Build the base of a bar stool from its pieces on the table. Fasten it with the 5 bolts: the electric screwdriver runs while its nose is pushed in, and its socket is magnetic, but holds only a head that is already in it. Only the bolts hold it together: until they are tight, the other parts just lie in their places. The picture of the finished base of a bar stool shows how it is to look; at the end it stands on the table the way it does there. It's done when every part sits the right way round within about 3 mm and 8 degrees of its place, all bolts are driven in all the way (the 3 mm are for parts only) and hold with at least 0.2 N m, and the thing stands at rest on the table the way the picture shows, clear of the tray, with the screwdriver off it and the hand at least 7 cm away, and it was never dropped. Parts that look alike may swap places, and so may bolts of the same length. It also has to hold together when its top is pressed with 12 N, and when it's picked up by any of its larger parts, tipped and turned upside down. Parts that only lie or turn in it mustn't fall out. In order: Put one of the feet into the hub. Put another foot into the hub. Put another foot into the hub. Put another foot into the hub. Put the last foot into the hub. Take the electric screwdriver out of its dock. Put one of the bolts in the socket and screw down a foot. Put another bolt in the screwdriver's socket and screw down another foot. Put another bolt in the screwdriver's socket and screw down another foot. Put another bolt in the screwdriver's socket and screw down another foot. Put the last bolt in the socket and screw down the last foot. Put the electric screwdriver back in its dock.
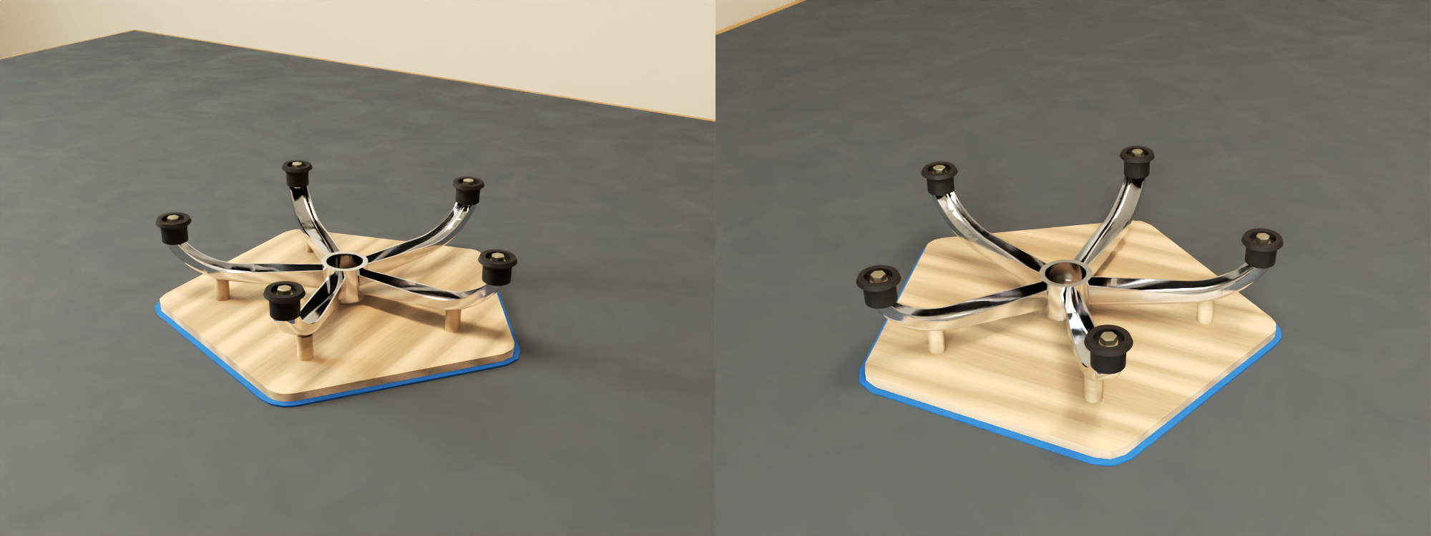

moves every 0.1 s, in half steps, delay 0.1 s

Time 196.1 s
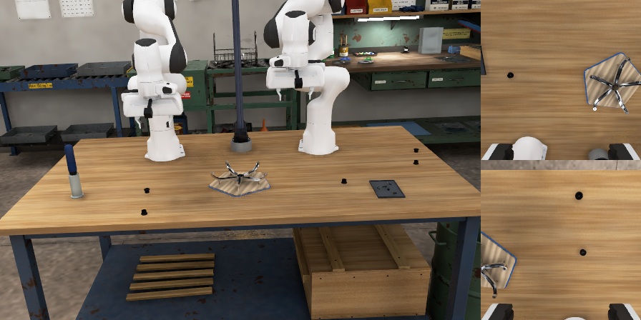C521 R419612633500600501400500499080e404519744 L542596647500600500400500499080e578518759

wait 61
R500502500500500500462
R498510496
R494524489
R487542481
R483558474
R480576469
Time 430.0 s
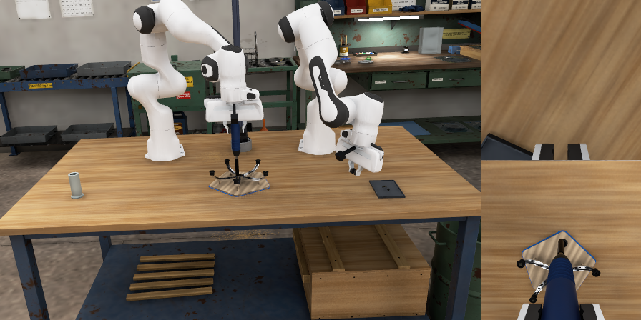C521 R488621636500600500400500499031e418526723 L597666638483598500453492588011e560535710

L560514510493546486500
L566516510495544488500e508514478
L569520510496542489500
L564524509498538490500
L556528509498530490500
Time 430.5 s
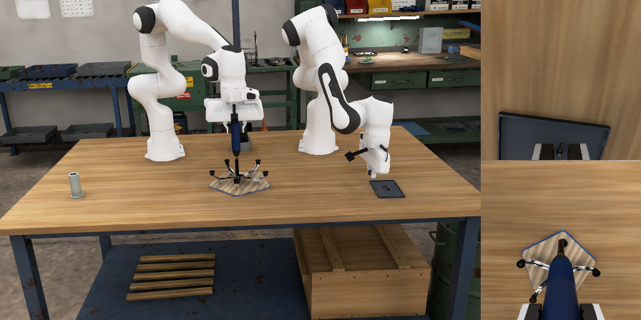C521 R488621636500600500400500499031e418526723 L614670641494600500493500600011e563538704

L539532507499524492500
L527532505500516494500
L514524502500508497500
L507516501
L500508500
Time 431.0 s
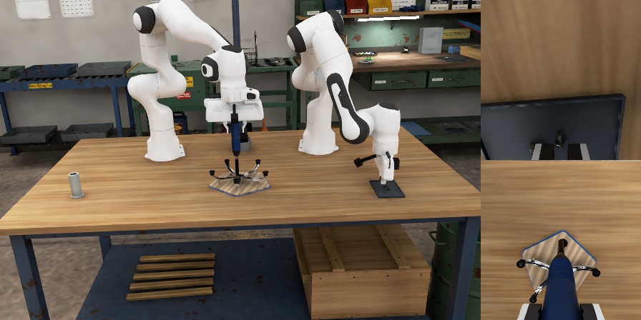C521 R488621636500600500400500499031e418526723 L623678642500600500513500599011e567543697

L500504500500500500500
hold
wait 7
R499498502
R499500504
R498500509
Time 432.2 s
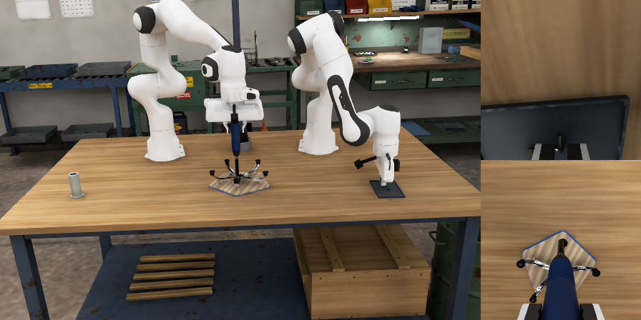C521 R488621636500600500400500499031e418526723 L624679642500600500513500599011e567544697

R495500512
R492500512
R492502509
R495504506
R497506503
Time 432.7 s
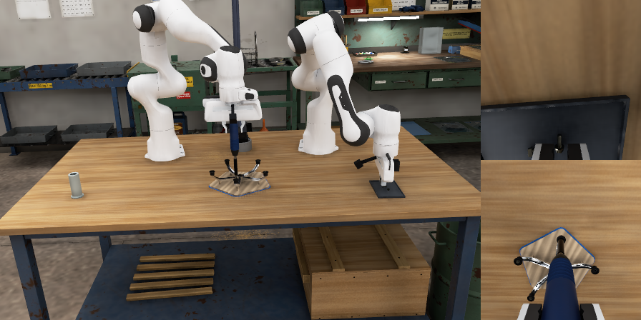C521 R487622639500600500400500499031e417525725 L624679642500600500513500599011e567544697

R499508502
R500508500
R501508498
R503508500
R503506500
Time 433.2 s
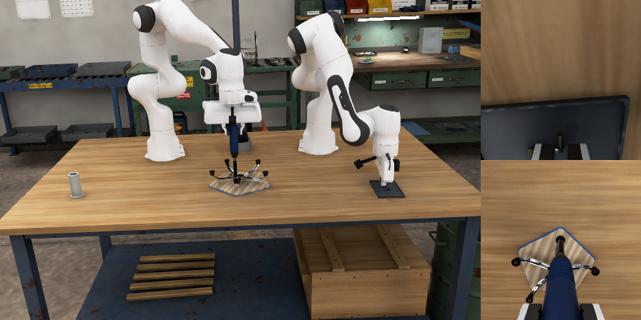C521 R486624639500600500400500499031e417525724 L624679642500600500513500599011e567544697

hold
R500506500
hold
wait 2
R500500503
R500496503
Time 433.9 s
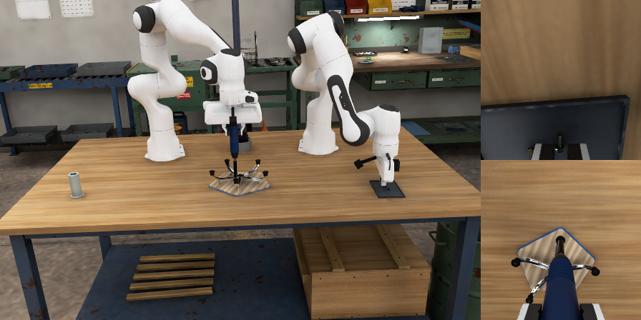C521 R487624639499600501400499499031e417525724 L624679642500600500513500599011e567544697

R502494501
hold
R500498500
R499504502
R499506502
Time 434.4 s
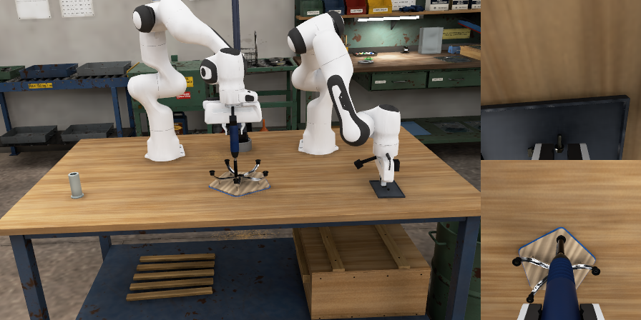C521 R487624639500600500400500499031e417525725 L624679642500600500513500599011e567544697

R500506500
R500504500
hold
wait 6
R499500502
R499502502
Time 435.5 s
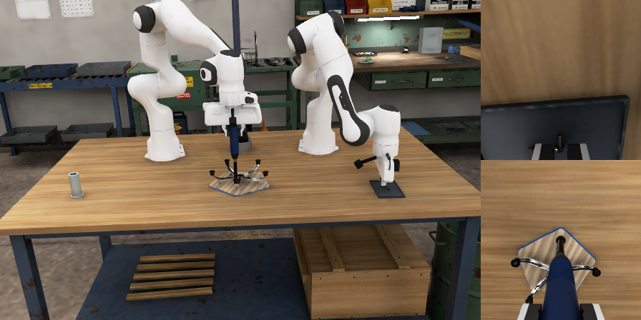C521 R486625639500600500400500499031e417525724 L624679642500600500513500599011e567544697

R500504500
R500504500
hold
hold
hold
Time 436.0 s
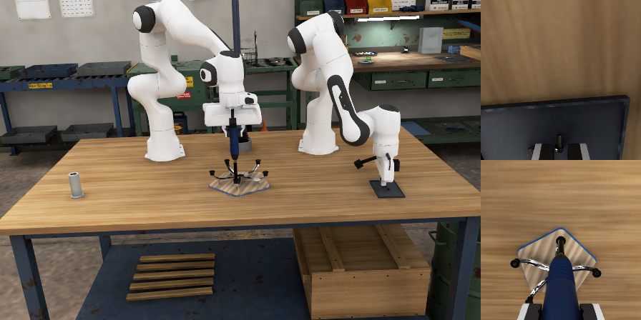C521 R486626639500600500400500499031e417525724 L624679642500600500513500599011e567544697

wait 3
R500504500
R500508500
hold
R499508502
R499508502
hold
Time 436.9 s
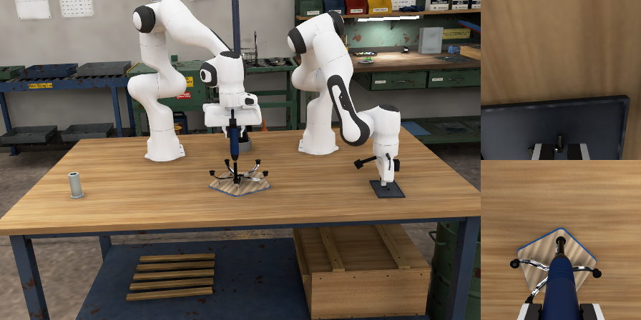C521 R486626639500600500400500499031e417526724 L624679642500600500513500599011e567544697

R499508502
hold
hold
hold
hold
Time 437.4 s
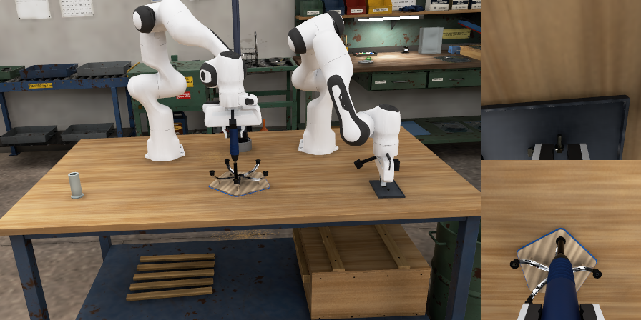C521 R486626639500600500400500499031e417526724 L624679642500600500513500599011e567544697

R499508502
R499510502
hold
R499510502
R499510502 L500502500
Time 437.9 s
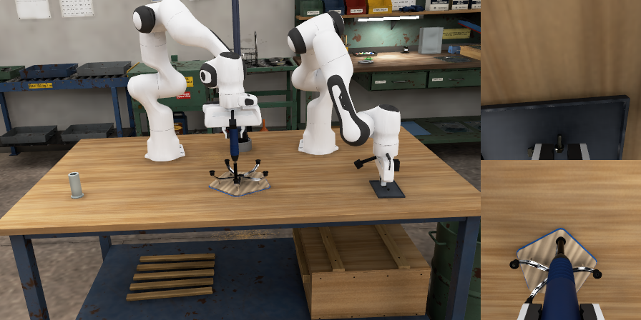C521 R486627639500600500400500499031e417526724 L624679642500600500513500599011e567544697

L498506499
R500510500 L497510500
L497512500
L498512499
L498510499e492510493
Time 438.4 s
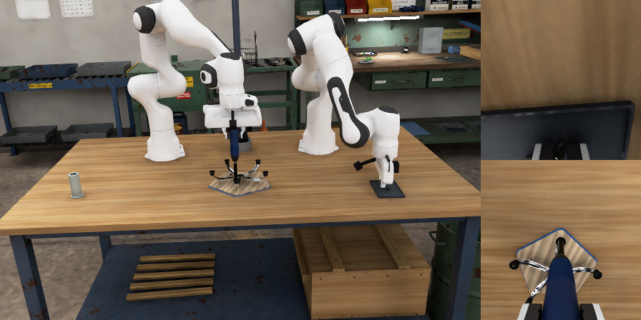C521 R486627639500600500400500499031e418526723 L623681642500600500513500599011e567545696

R499510502 L498506499
L498504499
L500504500
hold
R499510502
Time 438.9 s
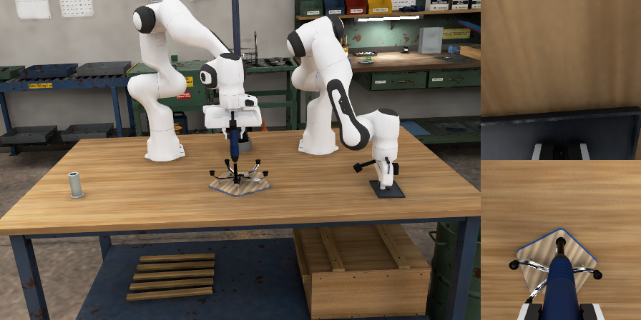C521 R486628639500600500400500499031e418526723 L623682642500600500513500599011e566547694

L500502500
hold
R499510502 L502502501
hold
L500504500
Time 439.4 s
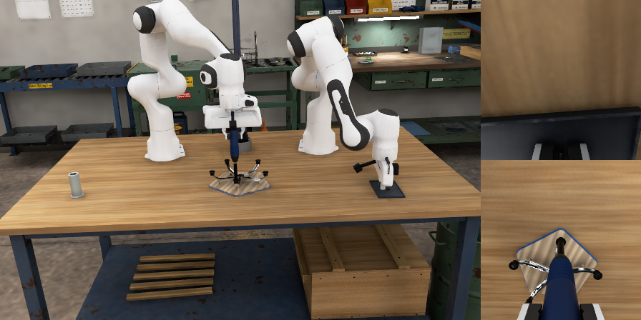C521 R486628639500600500400500499031e418526723 L623683642500600500513500599011e566547694

hold
L500500500
hold
hold
hold
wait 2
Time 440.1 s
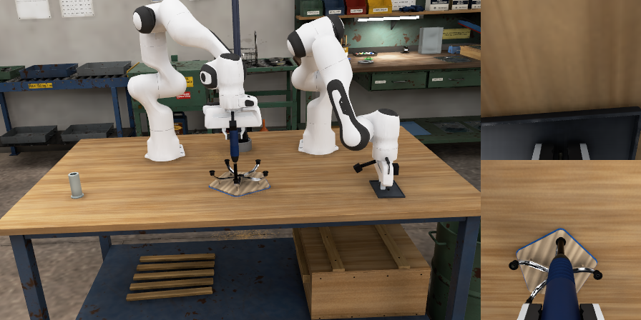C521 R486628639500600500400500499031e418526723 L623683642500600500513500599011e566547694

hold
L500500500500500500489
hold
hold
hold
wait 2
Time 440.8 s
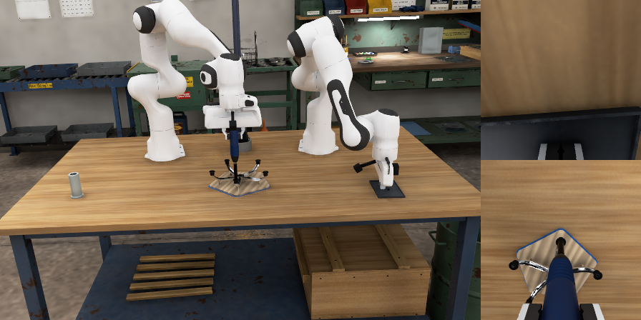C521 R486628639500600500400500499031e418526723 L623683642500600500513500599003e566547694

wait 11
R499506502 L500496500
R499494502 L500484500
R499476502 L493468499500498500500
R497454500500500497500 L479452497500492503500
R494436492501500490500 L466446494500482506500
R490428478500502476500 L451452489502470507500
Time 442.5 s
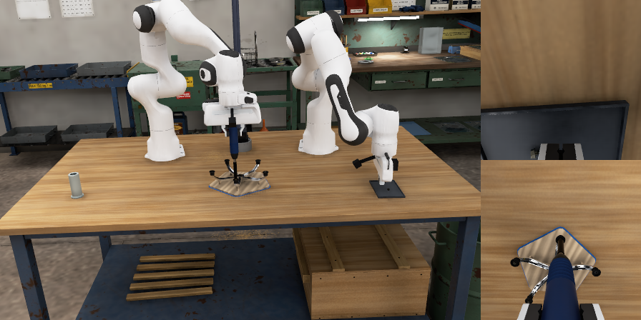C521 R486624640501600500400501499031e417525725 L621677642499600500511500599003e566543699

R481438467501502466500 L440462487502462510500e478478534
R473446458500500460500 L431474488504458511500
R466458454500500463500 L430484489504456511500
R464468453501502466500 L430490489505456512500
R470478458498502472500 L433492492505456512500
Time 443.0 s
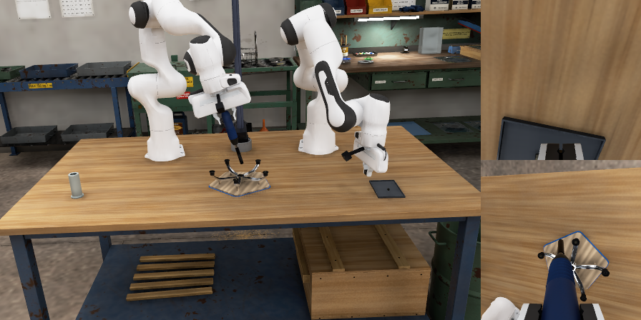C521 R481609631529596501404529499031e413522731 L606668639491600500476498597003e561537707

R479492460499500480500 L438492491507454514500
R486502467501500487500 L440494490508452515500e486498509
R497512482 L441494488509452514500
R504512493 L443496490509454514500
R506508500 L445492489511454515500
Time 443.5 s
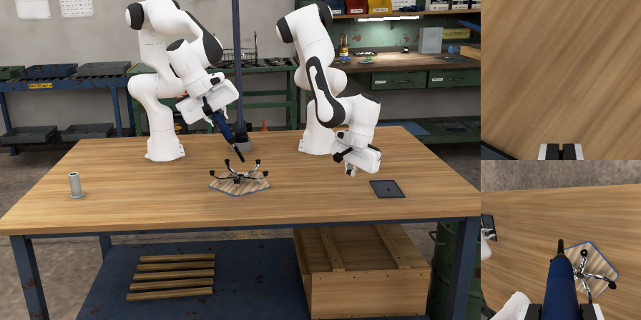C521 R476607622545590501410545500031e411523726 L589666636479598500438487577003e557536710

L444492491514454515500
L444490491515452513500e488500508
L447490491515452513500
L447490491517454514500
L445492489518454516500
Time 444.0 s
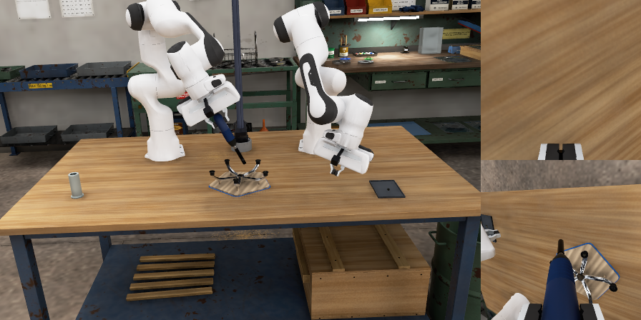C521 R477609622544590501410544500031e411524726 L575664634467594500414470541003e555535712

L444492491519454514500
L446492492521454513500
L446488495521456513500e489500506
R500498500 L446488495522456514500
L444490494524456515500
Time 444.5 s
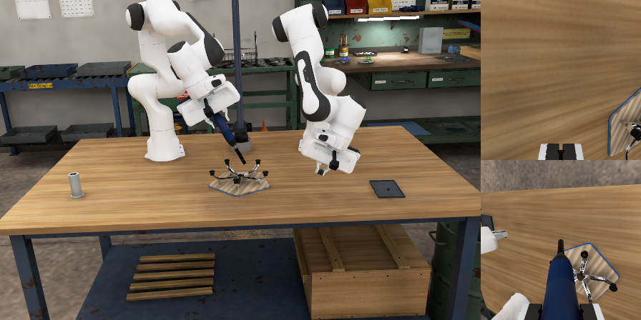C521 R477609622544590501410544500031e411524726 L560661631455589500411455495003e553535713

L444492491525456514500
L441492491525458514500
L441492491525460514500
L443492492528460514500
R500498500 L443492492529460515500e486508501
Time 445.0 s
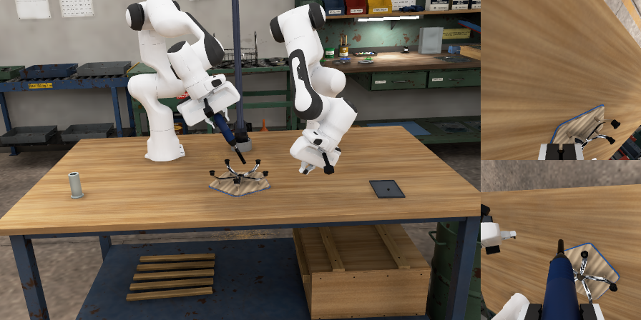C521 R477609622544590501410544500031e411524726 L545659629444583499428451451003e551536714

L441490494528460514500
L440490493529462512500
L438490491531464514500
L438492491531466514500
L437490490531466514500
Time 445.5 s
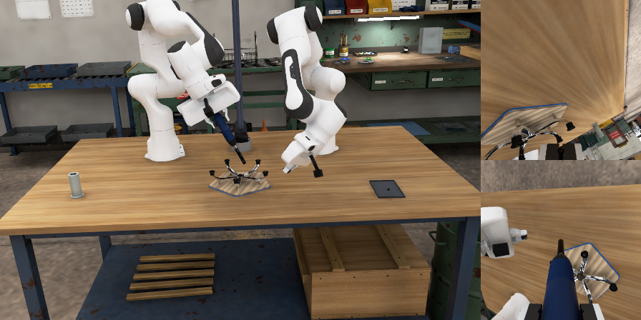C521 R477609622544590501410544500031e411524726 L530657627435576500457463417003e548538714

L433490489532466512500
L431490488531468514500
L433492489529472512500e480514498
L437492490525476511500
L440492495522480508500
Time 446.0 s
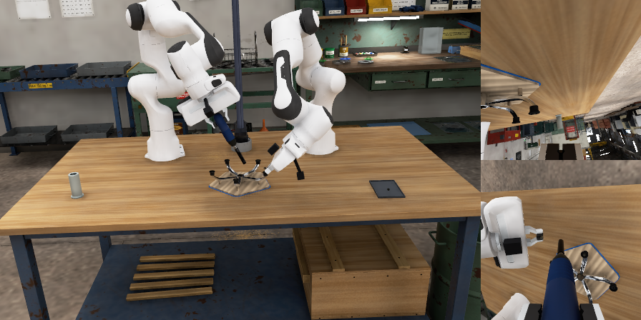C521 R477609622544590501410544500031e411524726 L512654624427568500488487402003e545540713

L450496499516484506500
L460500500510490504500
L472500499
L483500498502498501500
L493500499
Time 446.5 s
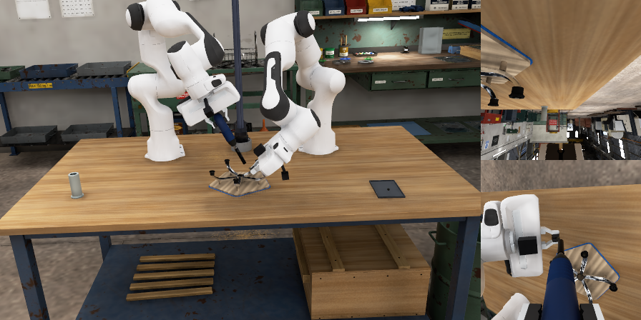C521 R477609622544590501410544500031e411524726 L500654623424564500500500400003e542542713

hold
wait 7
R500500500
R508510499
R513518501
R511520499
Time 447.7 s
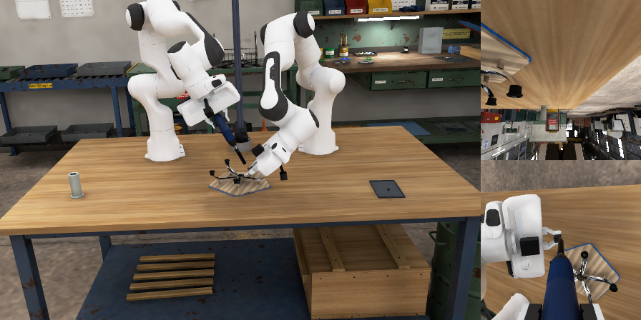C521 R478609622544590501410544500031e411524725 L499654623423564499501500400003e542542713

R504512498 L500498500
R503510500
R504506501
R506508500
R506510500
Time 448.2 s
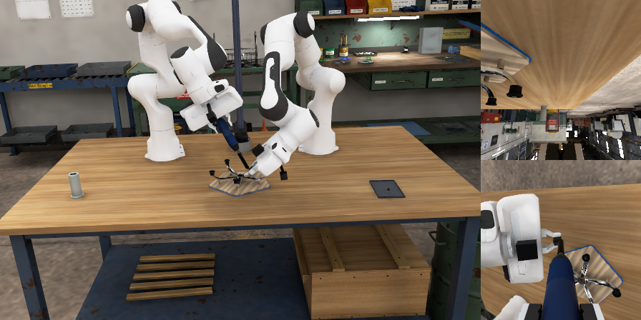C521 R479613622544590501410544500031e412525723 L499654623423564499501500400003e542542713

R506512502
R506512502
hold
hold
R500500503
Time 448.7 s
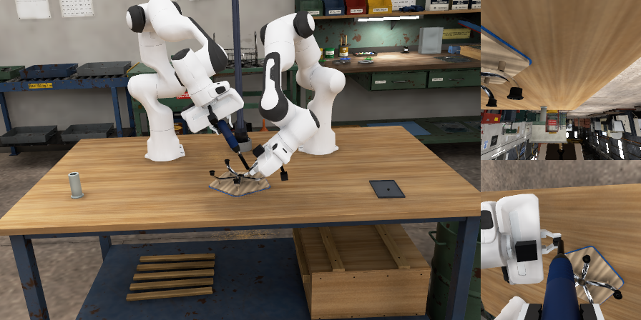C521 R480614622544590501410544500031e412525723 L500654623423564499501500400003e541543712

R497494503
hold
hold
hold
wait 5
R499494502
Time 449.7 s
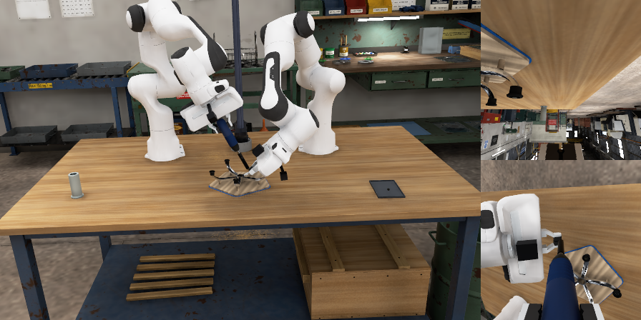C521 R479613622544590501410544500031e412525723 L499654623423564499501500400003e541542713

R493482502
R489474501
R487476499
R490484499
R496490499 L500502500
